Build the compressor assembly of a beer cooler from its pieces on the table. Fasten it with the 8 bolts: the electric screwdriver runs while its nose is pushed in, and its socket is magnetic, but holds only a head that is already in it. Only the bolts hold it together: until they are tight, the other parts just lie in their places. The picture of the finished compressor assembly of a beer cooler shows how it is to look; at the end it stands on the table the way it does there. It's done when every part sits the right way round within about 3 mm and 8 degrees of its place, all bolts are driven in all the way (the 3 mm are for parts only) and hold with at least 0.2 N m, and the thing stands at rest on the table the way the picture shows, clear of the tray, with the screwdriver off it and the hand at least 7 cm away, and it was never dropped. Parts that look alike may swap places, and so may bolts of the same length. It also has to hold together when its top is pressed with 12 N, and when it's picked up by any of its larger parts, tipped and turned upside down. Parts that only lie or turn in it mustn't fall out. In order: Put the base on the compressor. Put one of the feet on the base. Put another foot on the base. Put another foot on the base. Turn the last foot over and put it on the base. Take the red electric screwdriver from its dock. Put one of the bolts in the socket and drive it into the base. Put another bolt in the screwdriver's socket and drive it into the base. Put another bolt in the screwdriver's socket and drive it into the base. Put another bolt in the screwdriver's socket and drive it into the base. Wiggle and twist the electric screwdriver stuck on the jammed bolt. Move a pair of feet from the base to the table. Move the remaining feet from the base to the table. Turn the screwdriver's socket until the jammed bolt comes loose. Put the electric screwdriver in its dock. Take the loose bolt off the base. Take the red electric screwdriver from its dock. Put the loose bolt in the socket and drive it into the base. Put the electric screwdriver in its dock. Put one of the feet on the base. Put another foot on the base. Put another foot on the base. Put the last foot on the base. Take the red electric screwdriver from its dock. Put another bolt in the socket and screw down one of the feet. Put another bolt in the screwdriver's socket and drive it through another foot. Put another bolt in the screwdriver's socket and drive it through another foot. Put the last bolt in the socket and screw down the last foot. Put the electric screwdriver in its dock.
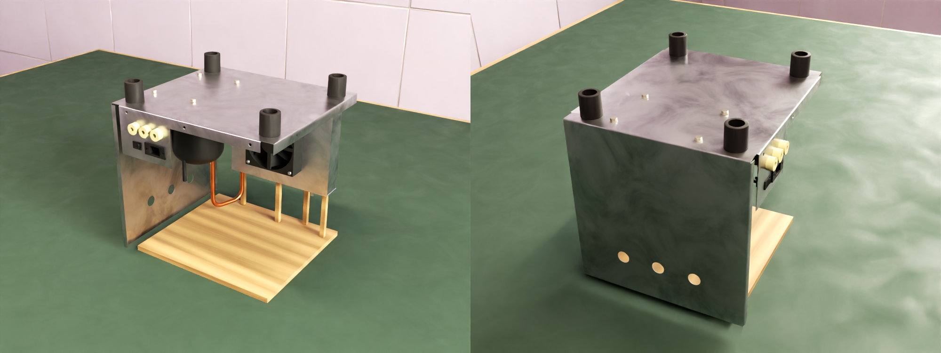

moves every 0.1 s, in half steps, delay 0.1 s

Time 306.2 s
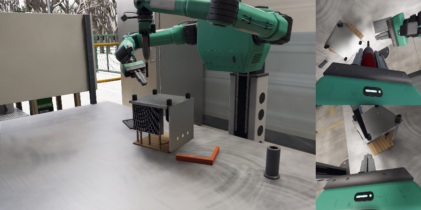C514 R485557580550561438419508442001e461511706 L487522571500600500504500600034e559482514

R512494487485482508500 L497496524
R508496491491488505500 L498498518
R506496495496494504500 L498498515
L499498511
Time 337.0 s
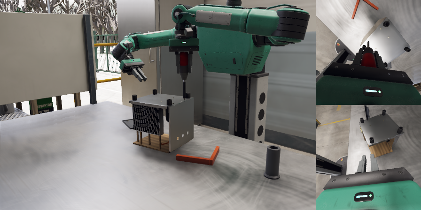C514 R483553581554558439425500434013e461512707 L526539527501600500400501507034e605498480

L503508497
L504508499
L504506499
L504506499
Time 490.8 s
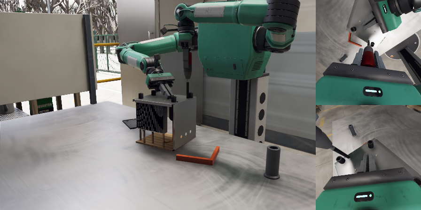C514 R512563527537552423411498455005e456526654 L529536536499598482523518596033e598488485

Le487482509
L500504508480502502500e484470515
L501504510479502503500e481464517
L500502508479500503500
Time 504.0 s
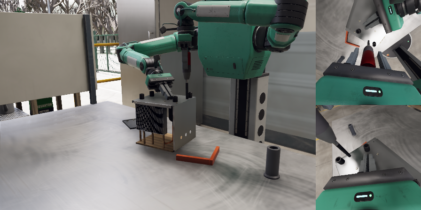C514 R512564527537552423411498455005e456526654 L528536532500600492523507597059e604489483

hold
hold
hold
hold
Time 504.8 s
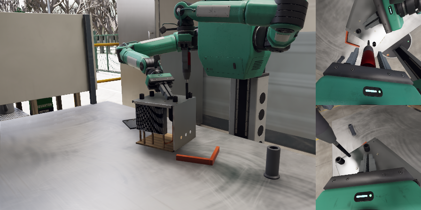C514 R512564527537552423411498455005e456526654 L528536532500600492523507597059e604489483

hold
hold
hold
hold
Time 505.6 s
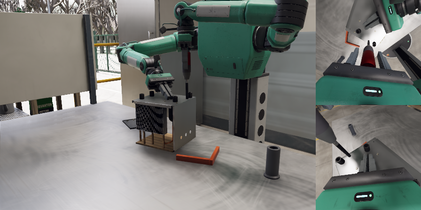C514 R512564527537552423411498455005e456526654 L528536532500600492523507597059e604489483

hold
hold
hold
hold
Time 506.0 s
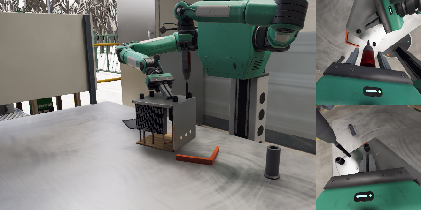C514 R512564527537552423411498455005e456526654 L528536532500600492523507597059e604489483

hold
hold
hold
hold
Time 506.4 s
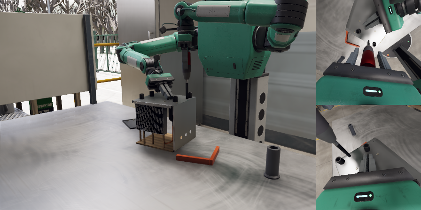C514 R512564527537552423411498455005e456526654 L528536532500600492523507597059e604489483

hold
hold
hold
hold
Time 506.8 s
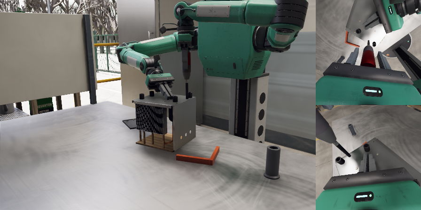C514 R512564527537552423411498455005e456526654 L528536532500600492523507597059e604489483

hold
hold
hold
hold
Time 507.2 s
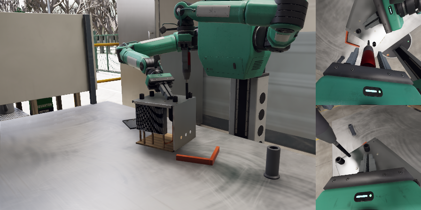C514 R512564527537552423411498455005e456526654 L528536532500600492523507597059e604489483

hold
hold
hold
hold
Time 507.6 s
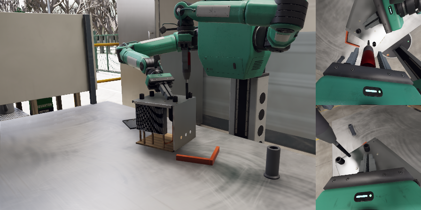C514 R512564527537552423411498455005e456526654 L528536532500600492523507597059e604489483

hold
hold
hold
hold
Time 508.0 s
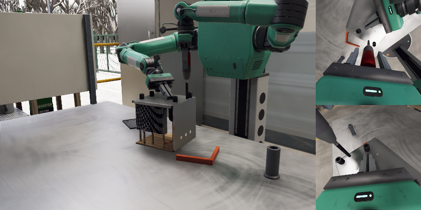C514 R512564527537552423411498455005e456526654 L528536532500600492523507597059e604489483

hold
hold
hold
hold
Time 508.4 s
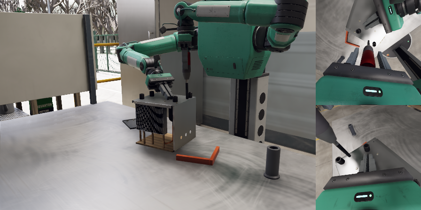C514 R512564527537552423411498455005e456526654 L528536532500600492523507597059e604489483

R501548504
R501546504
R501540504
R501534504
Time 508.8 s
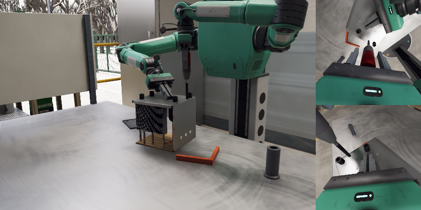C514 R512564527537553424411499455005e456525654 L528536531500600492523507597059e604489483

R501528504
R501522504
R501516504 L501500501
R501510504
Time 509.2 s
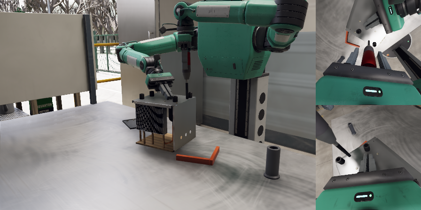C514 R512564527537555425411499455005e456525654 L528536531500600493524507597059e604489483

R501504504
R503496503
R503488503
R503476500
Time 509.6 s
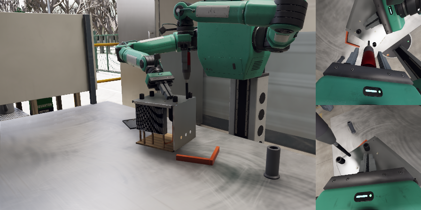C514 R511563527537557426410500455005e455523653 L528536531500600493524507597059e604489483

R501470501
R501468501
R501468501
R503466503
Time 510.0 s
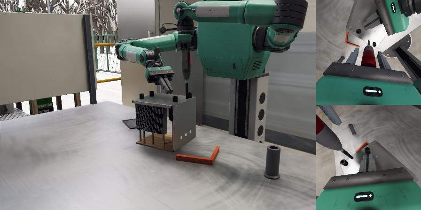C514 R511556527536557427410500455005e455520653 L528536531500600493524507597059e604489483

R500460506e497476500
R494454511 Le500500500
R488446519
R480438526
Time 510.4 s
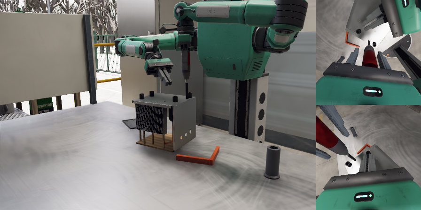C514 R509545530536557427410500456005e454514656 L528536531500600493524507597059e604488483

R477436531
R476438533
R474436531
R479442527
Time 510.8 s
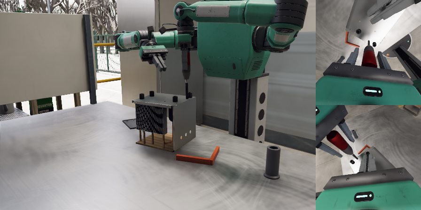C514 R504533536536557426410500456005e453508664 L528536531500600493523507597059e604489483

R488458519
R494476511
R498490504
R501496501
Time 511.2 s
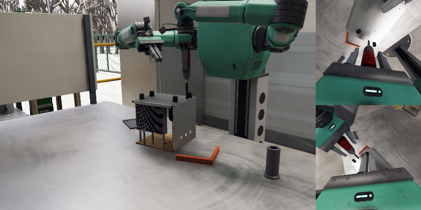C514 R502527539536557427410500455005e453506667 L528536531500600493523507597059e604489483

hold
hold
hold
hold
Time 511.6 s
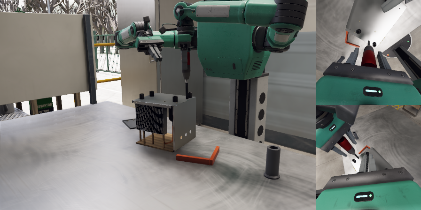C514 R502526539536557427410500455005e453506667 L528536531500600493523507597059e604489483

hold
hold
hold
hold
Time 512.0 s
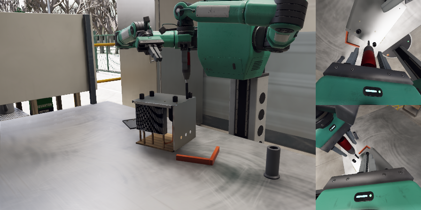C514 R502526539536557427410500455005e453506667 L528536531500600493524507597059e604489483

hold
hold
hold
hold
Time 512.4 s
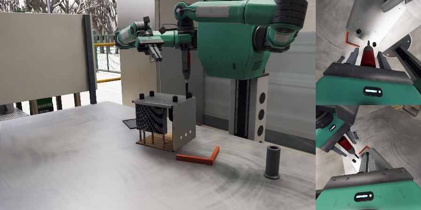C514 R502527539536557427410500455005e453506667 L528536531500600493524507597059e604489483

hold
hold
hold
hold
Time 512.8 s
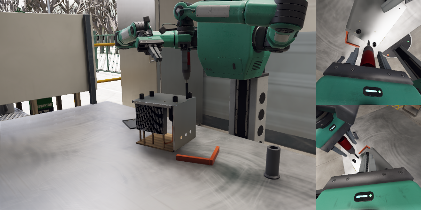C514 R502527539536557427410500455005e453506667 L528536531500600493523507597059e604489483

hold
hold
hold
hold
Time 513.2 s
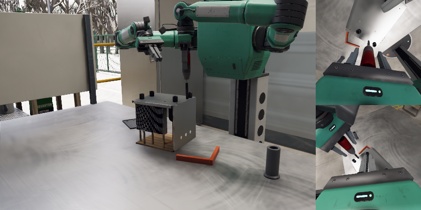C514 R502527539536557427410500455005e453506667 L528536531500600493523507597059e604489483

hold
hold
hold
hold
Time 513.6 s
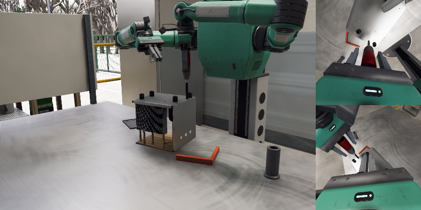C514 R502527539536557427410500455005e453506667 L528536531500600493523507597059e604489483

hold
hold
hold
hold
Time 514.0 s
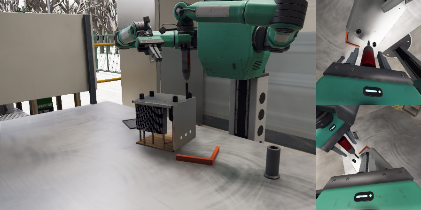C514 R502527539536557427410500455005e453506667 L528536531500600493523507597059e604489483

hold
hold
hold
hold
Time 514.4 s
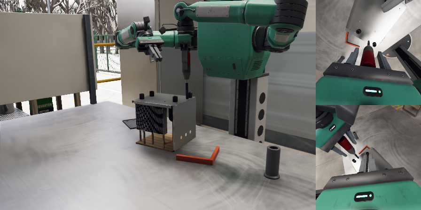C514 R502527539536557427410500455005e453506667 L528536531500600493523507597059e604489483

hold
hold
hold
hold
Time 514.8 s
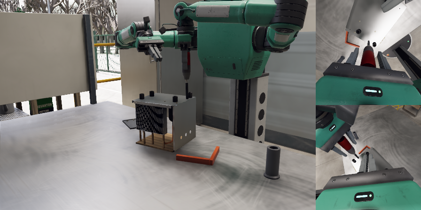C514 R502527539536557427410500455005e453506667 L528536531500600493523507597059e604489483

hold
hold
hold
hold
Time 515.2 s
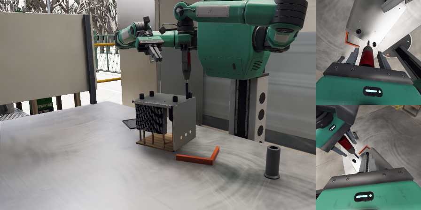C514 R502527539536557427410500455005e453506667 L528536531500600493523507597059e604489483

hold
hold
hold
hold
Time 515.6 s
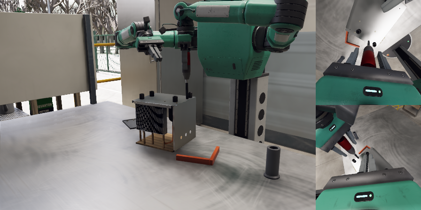C514 R502527539536557427410500455005e453506667 L528536531500600493523507597059e604489483

hold
hold
hold
hold
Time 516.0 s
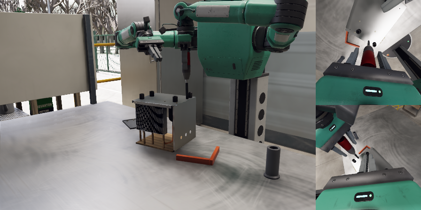C514 R502527539536557427410500455005e453506667 L528536531500600493523507597059e604489483

hold
hold
hold
hold
